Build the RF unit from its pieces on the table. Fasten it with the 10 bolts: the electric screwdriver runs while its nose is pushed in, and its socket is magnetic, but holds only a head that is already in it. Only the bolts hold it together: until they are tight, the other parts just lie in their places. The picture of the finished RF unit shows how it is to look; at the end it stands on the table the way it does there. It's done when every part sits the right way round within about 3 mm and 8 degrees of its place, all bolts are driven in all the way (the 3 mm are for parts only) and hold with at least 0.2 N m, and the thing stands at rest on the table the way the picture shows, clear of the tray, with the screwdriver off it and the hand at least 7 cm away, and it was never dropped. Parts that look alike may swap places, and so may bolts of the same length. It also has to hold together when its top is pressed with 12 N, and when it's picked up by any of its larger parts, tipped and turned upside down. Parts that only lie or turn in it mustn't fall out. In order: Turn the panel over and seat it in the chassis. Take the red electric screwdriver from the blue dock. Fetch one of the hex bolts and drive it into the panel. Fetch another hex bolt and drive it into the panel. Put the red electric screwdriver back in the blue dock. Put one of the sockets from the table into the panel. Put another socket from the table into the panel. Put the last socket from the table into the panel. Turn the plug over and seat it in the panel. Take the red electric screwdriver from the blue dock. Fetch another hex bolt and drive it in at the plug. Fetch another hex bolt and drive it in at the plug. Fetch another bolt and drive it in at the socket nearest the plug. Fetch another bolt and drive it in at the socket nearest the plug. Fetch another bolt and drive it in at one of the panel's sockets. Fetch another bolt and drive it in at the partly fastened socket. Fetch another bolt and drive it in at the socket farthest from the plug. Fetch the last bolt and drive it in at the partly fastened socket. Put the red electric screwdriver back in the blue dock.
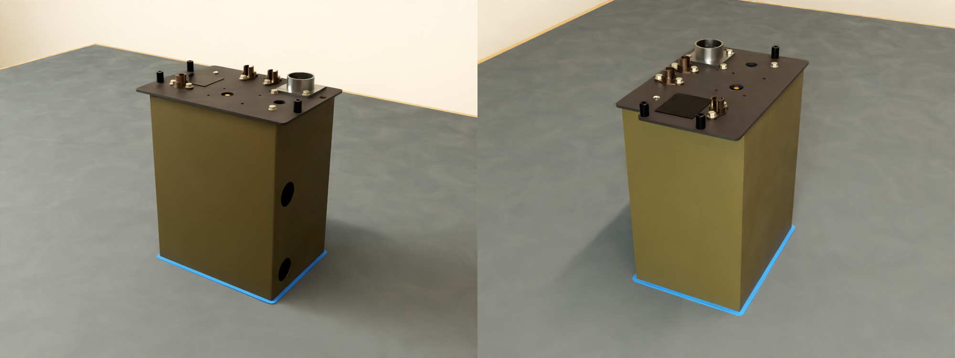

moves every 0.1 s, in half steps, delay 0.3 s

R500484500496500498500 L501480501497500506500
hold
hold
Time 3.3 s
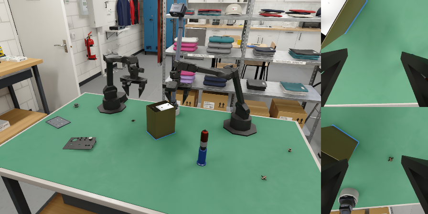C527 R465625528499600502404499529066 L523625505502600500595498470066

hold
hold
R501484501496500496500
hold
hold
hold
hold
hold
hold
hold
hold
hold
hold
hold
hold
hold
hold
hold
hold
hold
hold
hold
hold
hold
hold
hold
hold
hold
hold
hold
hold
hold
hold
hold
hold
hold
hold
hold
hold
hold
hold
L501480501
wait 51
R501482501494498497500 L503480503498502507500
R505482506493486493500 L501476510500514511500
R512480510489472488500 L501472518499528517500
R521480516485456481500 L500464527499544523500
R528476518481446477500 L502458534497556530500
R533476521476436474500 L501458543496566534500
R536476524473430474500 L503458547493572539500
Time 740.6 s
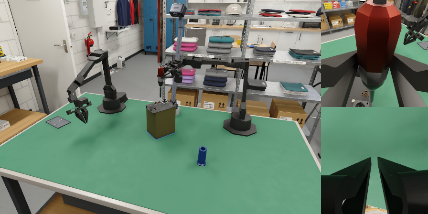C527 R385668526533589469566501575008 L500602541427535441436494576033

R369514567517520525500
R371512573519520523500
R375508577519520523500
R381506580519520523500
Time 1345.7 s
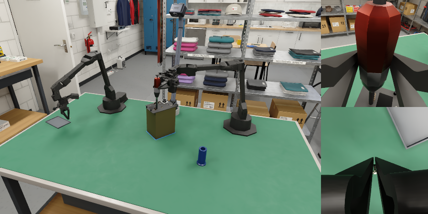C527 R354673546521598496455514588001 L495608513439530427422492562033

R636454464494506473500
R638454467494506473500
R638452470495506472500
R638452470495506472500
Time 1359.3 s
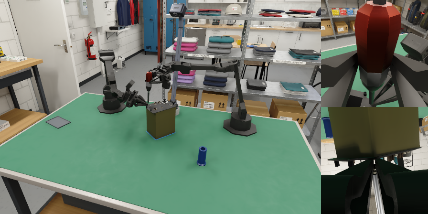C527 R482640530593531478524497597001 L483604526430527434430491571033

L504508502
hold
L500496497
L499482493
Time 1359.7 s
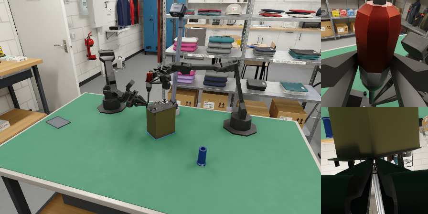C527 R482640530593531478524497597001 L484605526430526434430490571033

L497472494
L496466498
L497466500
L497464500
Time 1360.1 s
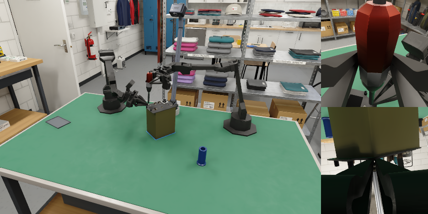C527 R483640530593531478524497597001 L484605526430527434430491571033

L500464500
hold
hold
hold
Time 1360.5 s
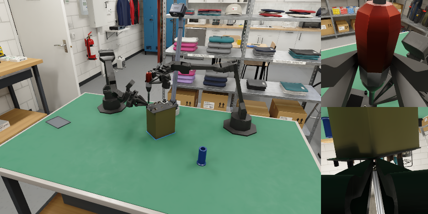C527 R483640530593531478524497597001 L483605526431529434430492571033

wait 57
R501500501500500500515
R501500501500500500508
hold
hold
hold
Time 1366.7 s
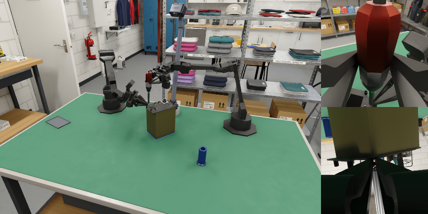C527 R483640530593531478524497597002 L483605526431529434429492570033

hold
hold
hold
hold
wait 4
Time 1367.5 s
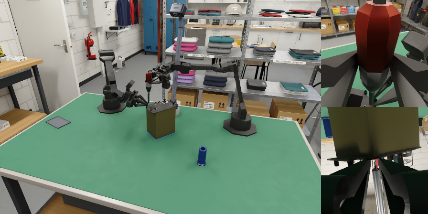C527 R483640530593531478524497597009 L483605526431530434429492570033

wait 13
R500496500499498501500 L504458499
R490472498496500498500 L513426491500500511500
R477448499492498497500 L525394480499498514500
R454440507483494502500 L538376462504496516500
R440440515471488510500 L549376441508492514500
R443450521454476521500 L545400425504488510500
R452462522439466532500 L535436421497484506500
R461470523432460539500 L525464436493484504500
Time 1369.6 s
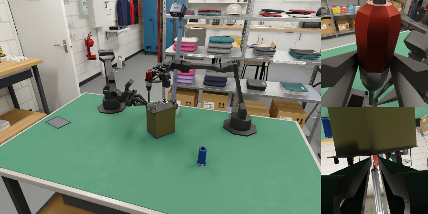C527 R480638531593531480522497597009 L483602526431531434430493571033

R462476521432458541500 L520476457493488507500
R457484518432456544500 L521474475494492511500
R450488514433456546500 L523470484495496513500
R444490511436454546500 L525464485
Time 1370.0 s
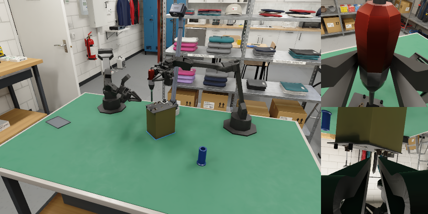C527 R472635535590541485505524597009 L488598515436533430425493565033

R439490508437454547500 L525458485495498513500
R432488503439454549500
R428486499440454550500 L520448487
R421482494443454553500
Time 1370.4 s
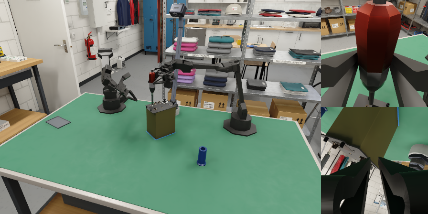C527 R465636538581559490472551581009 L489601513439532428423494563033

R414480493444452555500
R406474489447452557500
R400470486448454559500
R399464485452456561500
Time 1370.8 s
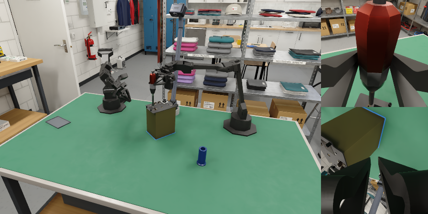C527 R455638540564576490439559552009 L489602512439531427422494563033

R397460483457458559500
R401454485463462557500
R407452485467466553500
R418450488473472547500
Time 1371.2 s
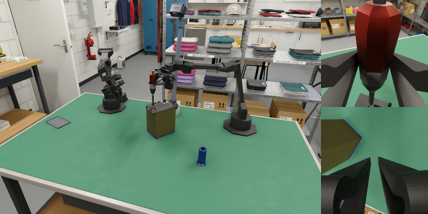C527 R440637539541590484412544518009 L489602512439531427422494563033

R431452490477476540500
R444454492480482532500
R454458494483488526500
R468466495
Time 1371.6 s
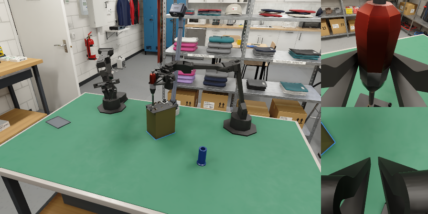C527 R426633537518595476402517494009 L489602512439531427422494563033

R482472495490496510500
hold
R496476496
hold
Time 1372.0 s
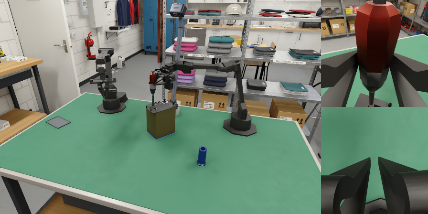C527 R418630537505596471401500485009 L489602512439531427422494563033

hold
hold
hold
hold
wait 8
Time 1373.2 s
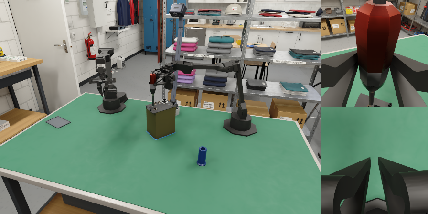C527 R417630537503596471401499484009 L489602512439531427422494563033

hold
hold
hold
hold
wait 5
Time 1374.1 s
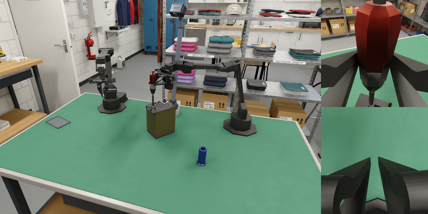C527 R417630537503596471401499484009 L489602512439531427422494563033

L519448494
L519450496
L519454496
L517456498
L519456494
L520456489
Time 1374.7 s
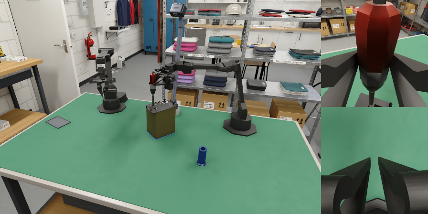C527 R417630537503596471401499484009 L490603512439531427422494562033

L520454489
L517452489
L517452489
L517452492
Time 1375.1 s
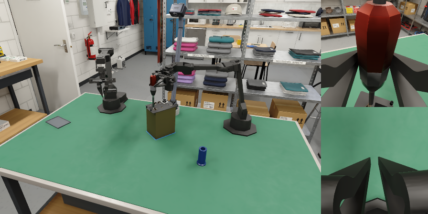C527 R417630537503596471401499484009 L490605512439531427422494563033

L517454492
L519456491
L516454494
L514448495
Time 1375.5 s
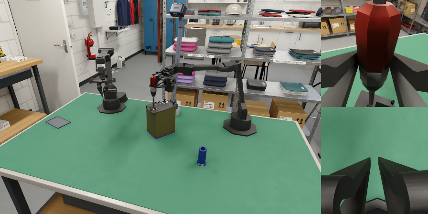C527 R417630537503596471401499484009 L490606512439531427422494563033

L516446491
L517450486
L517456492
L514464498
L508466500
